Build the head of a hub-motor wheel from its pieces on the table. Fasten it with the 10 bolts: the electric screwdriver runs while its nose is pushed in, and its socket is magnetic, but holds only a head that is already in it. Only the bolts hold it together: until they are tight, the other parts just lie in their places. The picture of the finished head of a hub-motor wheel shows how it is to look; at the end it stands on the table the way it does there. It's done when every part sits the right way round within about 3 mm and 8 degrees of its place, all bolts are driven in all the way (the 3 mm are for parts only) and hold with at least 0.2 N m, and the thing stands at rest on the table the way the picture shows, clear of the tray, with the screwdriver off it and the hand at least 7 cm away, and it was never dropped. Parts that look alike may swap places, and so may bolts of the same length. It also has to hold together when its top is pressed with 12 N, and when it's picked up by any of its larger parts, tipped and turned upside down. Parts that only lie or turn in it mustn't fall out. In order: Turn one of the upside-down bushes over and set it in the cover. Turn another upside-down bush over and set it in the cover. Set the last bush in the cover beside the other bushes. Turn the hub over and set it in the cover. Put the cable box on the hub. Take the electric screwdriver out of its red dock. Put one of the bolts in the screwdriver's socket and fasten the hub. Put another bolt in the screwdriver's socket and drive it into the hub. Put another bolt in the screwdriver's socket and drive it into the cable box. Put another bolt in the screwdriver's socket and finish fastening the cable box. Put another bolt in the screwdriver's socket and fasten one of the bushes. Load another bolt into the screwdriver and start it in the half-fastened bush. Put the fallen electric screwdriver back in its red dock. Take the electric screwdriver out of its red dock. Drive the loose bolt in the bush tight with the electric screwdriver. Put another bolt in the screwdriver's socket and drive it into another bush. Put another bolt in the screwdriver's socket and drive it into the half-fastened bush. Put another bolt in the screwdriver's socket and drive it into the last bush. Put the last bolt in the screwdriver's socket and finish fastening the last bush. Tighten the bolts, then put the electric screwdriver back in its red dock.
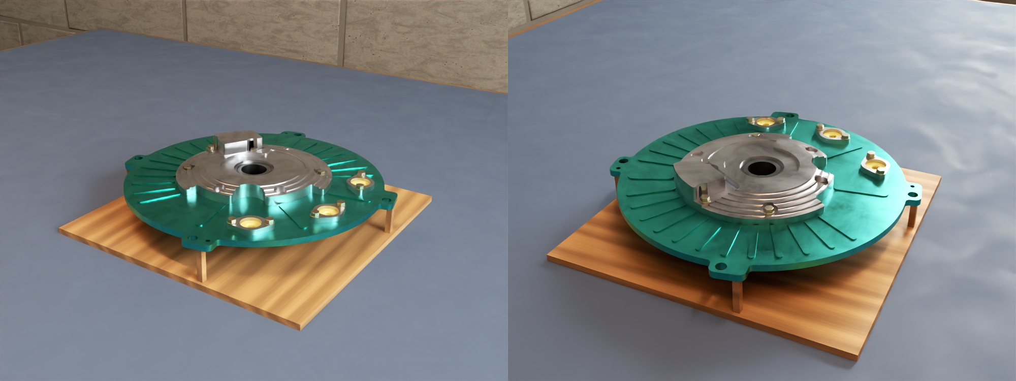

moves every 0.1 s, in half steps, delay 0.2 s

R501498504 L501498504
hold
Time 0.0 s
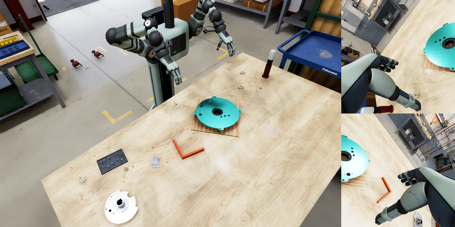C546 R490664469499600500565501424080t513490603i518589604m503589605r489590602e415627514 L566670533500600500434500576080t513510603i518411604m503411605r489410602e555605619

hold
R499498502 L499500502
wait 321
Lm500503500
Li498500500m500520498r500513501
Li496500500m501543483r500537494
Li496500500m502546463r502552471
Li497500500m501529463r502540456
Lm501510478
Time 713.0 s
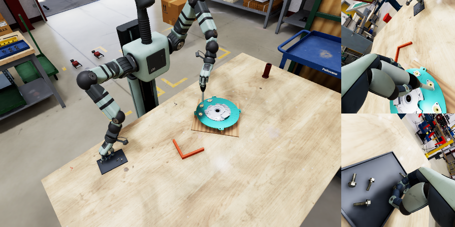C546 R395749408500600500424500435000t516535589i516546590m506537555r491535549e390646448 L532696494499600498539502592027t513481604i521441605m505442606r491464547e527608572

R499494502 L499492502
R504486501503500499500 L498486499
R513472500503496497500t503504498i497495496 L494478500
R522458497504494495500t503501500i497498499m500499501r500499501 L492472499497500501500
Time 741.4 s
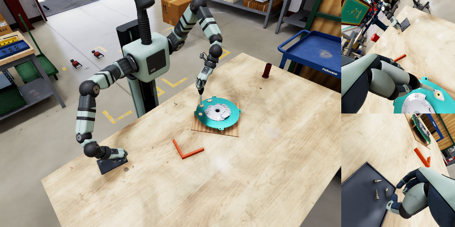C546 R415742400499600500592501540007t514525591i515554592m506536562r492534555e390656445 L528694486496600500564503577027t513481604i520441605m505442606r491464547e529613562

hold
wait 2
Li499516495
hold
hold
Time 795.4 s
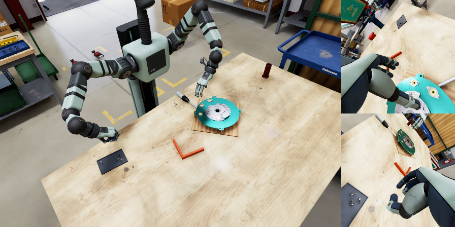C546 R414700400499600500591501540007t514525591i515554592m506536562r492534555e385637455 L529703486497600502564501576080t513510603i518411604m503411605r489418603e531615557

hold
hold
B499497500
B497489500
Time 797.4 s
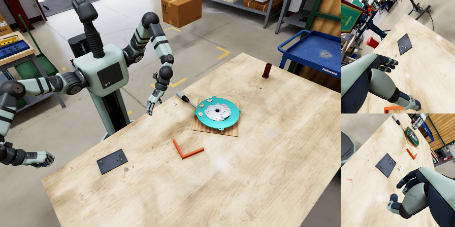C546 R345700370499600500592501540007t514525591i515554592m506536562r492534555e318637427 L461703455497600502565500576080t513510603i518411604m503410605r490411603e465615528

B500500510
B501501526
B500500542
B500500554
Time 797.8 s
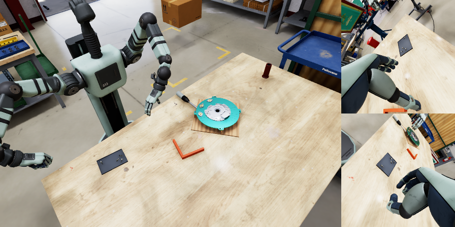C546 R347700369499600500591501542007t514525591i515554592m506536562r492534555e316637425 L461703457497600502563501577080t513510603i518411604m503410605r490411603e461615527

B500500562
B500500566
B500500564
B500500557
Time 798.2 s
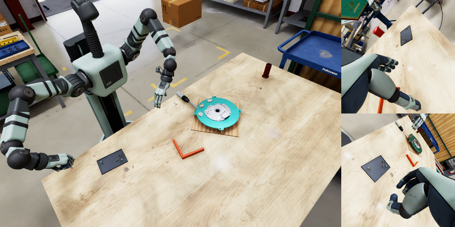C546 R375700366499600500582501557007t514525591i515554592m506536562r492534555e333637417 L472703472496600501549501587080t513510603i518411604m503410605r490411603e461615541

B500500547
B500500532
B500500515
hold
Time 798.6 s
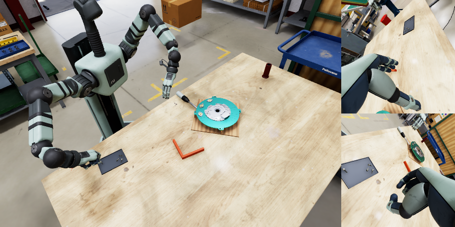C546 R402700369499600499572501569007t514525591i515554592m506536562r492534555e354637412 L480703490496600501534501594080t513510603i518411604m503410605r490411603e457615556

hold
hold
hold
hold
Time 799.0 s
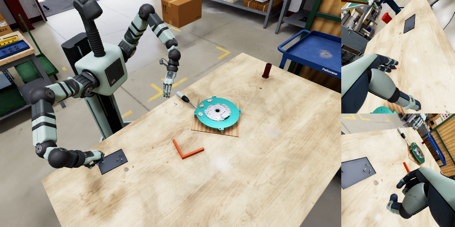C546 R404700369499600500571501570007t514525591i515554592m506536562r492534555e357637411 L480703491496600501533501594080t513510603i518411604m503410605r490411603e456615558

hold
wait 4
L499498504t500493501i500506501m500502500r500502500
L501492504500496500500t500490501i500508501m500506500r500505500
L504486508498492499500t500491501i500507501m500509500r500508500
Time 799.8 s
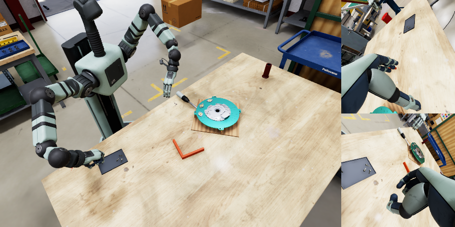C546 R404700369499600500571501570007t514525591i515554592m506536562r492534555e357637411 L480703491496600501533501594080t513510603i518411604m503410605r490411603e457615558

L505482510498486499500t500494500i500505500m500505500r500509499
L505480512499480497500i500504500m500505500r500504500
L503478516499476497500t500497500i500501500m500501500r500503500
L505476518497470497500t500500501i500501500m500504500
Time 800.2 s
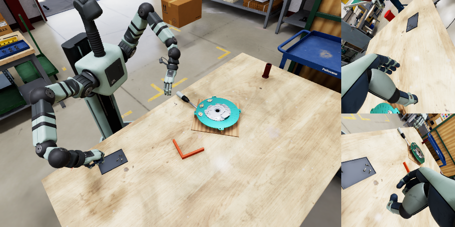C546 R404700369499600500571501570007t514525591i515554592m506536562r492534555e357637411 L481701492496600500527501596068t513500604i518420605m503418605r490419602e455614560

L507478517496468499500t500501500
L509482518496466499500t500501500
L509484518497464497500
L506486519497464497500
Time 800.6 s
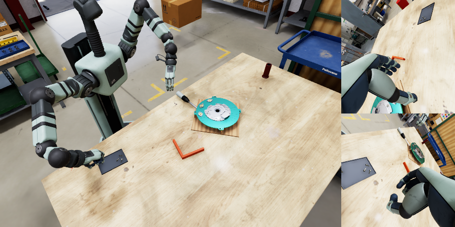C546 R404700370499600500571501570007t514525591i515554592m506536562r492534555e357637411 L483695495499600497503503600064t513499605i518422605m504422605r490422602e447608566

L507490517496466499500
L508494515496466499500
L509496518496466499500
L508496520496468499500
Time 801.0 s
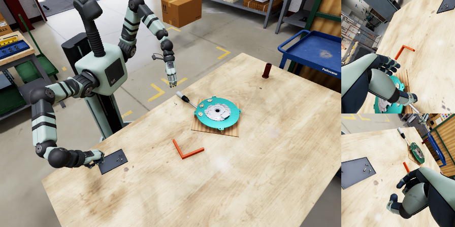C546 R404700370499600500571501570007t514525591i515554592m506536562r492534555e357637411 L485693498501600494479506598064t513499604i518422605m504422605r490422602e442606568

L508498520496466499500
L508502520496466501500e494498513
L507504517496466501500e514506536
L509504518494466500500e516508535
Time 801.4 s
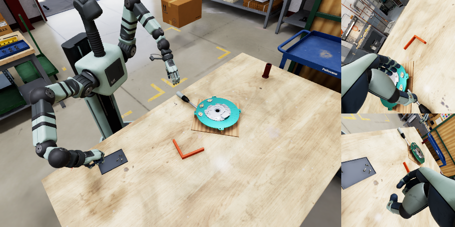C546 R404700370499600500571501570007t514525591i515554592m506536562r492534555e357637411 L487692502504600492455509589064t513499604i518422605m504422605r490422602e436604568

L508506520494466500500e508504515
L506506519496466501500e501498498
L507508517496466501500
L508510515496466501500
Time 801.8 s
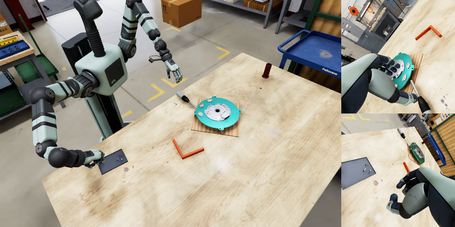C546 R404700370499600499571501570007t514525591i515554592m506536562r492534555e357637411 L489694505505599489433512573064t513499604i518422605m504422605r490422602e438605575

L507512517494466500500
L508514520494466500500
L508516520493466502500
L509516518493466502500
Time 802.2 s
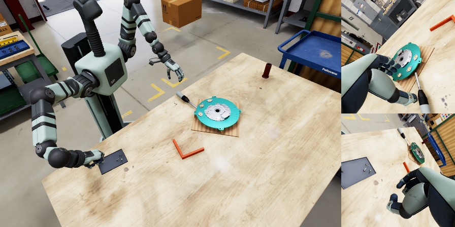C546 R404700369499600500571501570007t514525591i515554592m506536562r492534555e357637411 L490696508508599486416514553064t513499604i518422605m504422605r490422602e436604570

L509516518493466502500
L509516518493466502500
L508518520493468502500
L508522520493468502500
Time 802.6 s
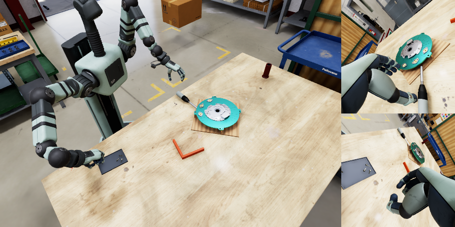C546 R404700370499600499571501570007t514525591i515554592m506536562r492534555e357637411 L493699512511598483405515529064t513499604i518422605m504422605r490422602e434603562

L508526520492466504500
L508528520492466504500
L507530517492466504500
L508534515491464503500
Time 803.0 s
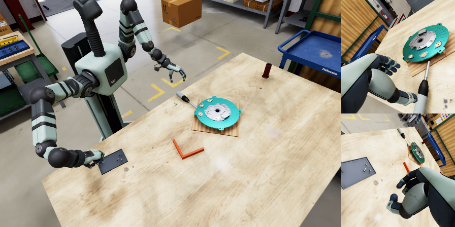C546 R404700370499600499571501570007t514525591i515554592m506536562r492534555e357637411 L495704515513597481401514503064t513499604i518422605m504422605r490422602e434605553

L510536516491466503500
L510536516492468504500
L510538516492468504500
L510540514491468503500
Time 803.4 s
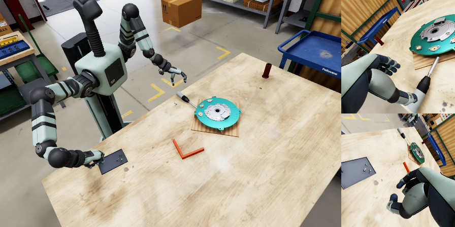C546 R404700369499600500571501570007t514525591i515554592m506536562r492534555e357637411 L497712518515596478403510477064t513499604i518422605m504422605r490422602e437609543

L510546514491468503500
L511548512492470504500e542538474
L508544507494476504500e550536489
L507538504494482504500e546532496
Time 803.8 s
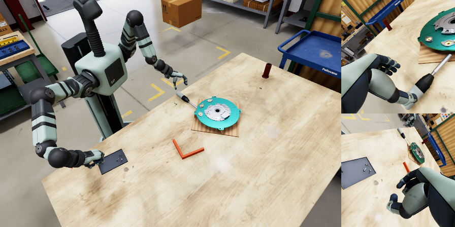C546 R404700370499600499571501570007t514525591i515554592m506536562r492534555e357637411 L499721520518595476412505453064t513499604i518422605m504422605r490422602e443615535

L504528506496490501500
L501516504498494499500
L499506502
hold
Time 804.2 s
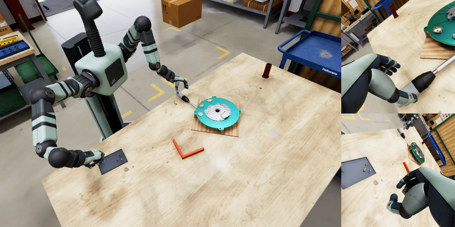C546 R404700370499600499571501570007t514525591i515554592m506536562r492534555e357637411 L501730521519595475419501441064t513499604i518422605m504422605r490422602e452622534

hold
hold
hold
hold
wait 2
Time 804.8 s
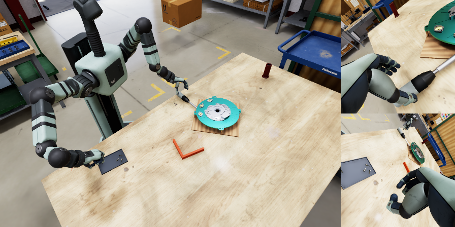C546 R404700369499600500571501570007t514525591i515554592m506536562r492534555e357637411 L501731521520595475420501440064t513499604i518422605m504422605r490422602e452623533

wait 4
L499500502
L500504500
L500510500
L500516500
L503522499
L504524495
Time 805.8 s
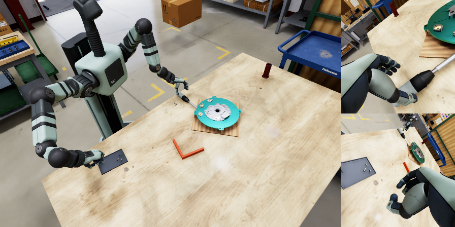C546 R404700370499600500571501570007t514525591i515554592m506536562r492534555e357637411 L501732521520595475420501440064t513499604i518422605m504422605r490422602e453624532

L504524495498500499500
L503526497
L503526497
L502522494
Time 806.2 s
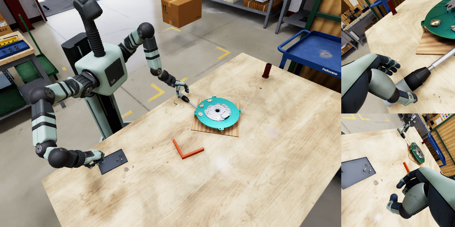C546 R404700369499600500571501570007t514525591i515554592m506536562r492534555e357637411 L502738519520595474420500440064t513499604i518422605m504422605r490422602e455628529

L501518496
L503514499
L502510501e512512502
L501506503
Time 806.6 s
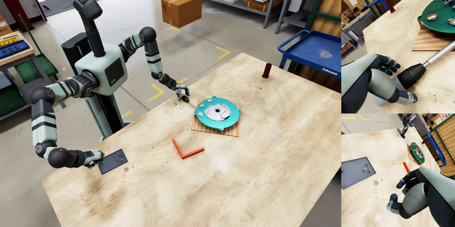C546 R404700369499600500571501570007t514525591i515554592m506536562r492534555e357637411 L503743518520595474420500440064t513499604i518422605m504422605r490422602e458634526

L501502503e511506506
L499500502
hold
hold
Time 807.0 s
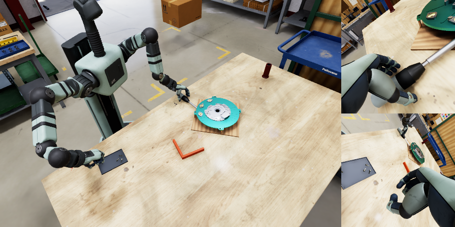C546 R404700370499600499571501570007t514525591i515554592m506536562r492534555e357637411 L503744518520595474420500440064t513499604i518422605m504422605r490422602e460635527

Lt500496500i500503500m500503500r500503500
Lt500495500i500505500m500505500r500504500
Lt500495500i500505500m500505500r500504500
Lt500495500i500505500m500505500r499504500
Lt500495500i500505500m500505500r499505500
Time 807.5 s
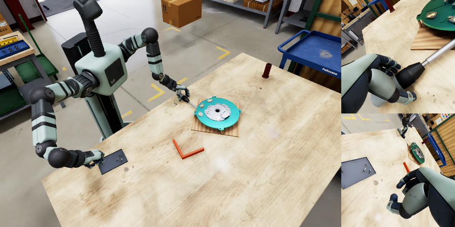C546 R404700369499600500571501570007t514525591i515554592m506536562r492534555e357637411 L503744518520595474420500440056t513495604i518427605m504427605r490425602e460635527

Lt500495500i500505500m500505500r500505500
Lt500496500i500505500m500505500r500505500
Lt500496500i500505500m500505500r500505500
Lt500496500i500505500m500505500r500505500
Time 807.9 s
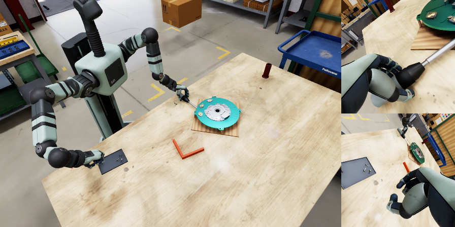C546 R404700369499600500571501570007t514525591i515554592m506536562r492534555e357637411 L503744518520595474420500440045t513490604i518432605m504432605r489430602e460635527

Lt500496500i500505500m500505500r500505500
Lt500496500i500505500m500505500r500505500
Lt500496500i500505500m500505500r500505500
Lt500496500i500505500m500506500r500505500
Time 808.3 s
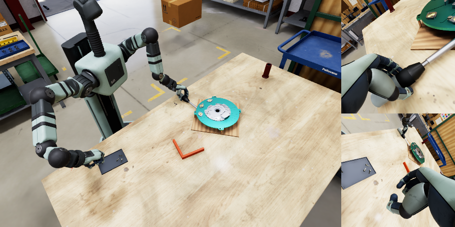C546 R404700369499600500571501570007t514525591i515554592m506536562r492534555e357637411 L503744518520595474420500440035t513486604i518438605m504438605r489437602e460635527

Lt500496499i500503499m500502499r500506500
Lt501484497i500508498m500504498r500505500
L497500501t502473492i499514496m500507497r500504499
Lt503470490i499516495m500508497r501505498
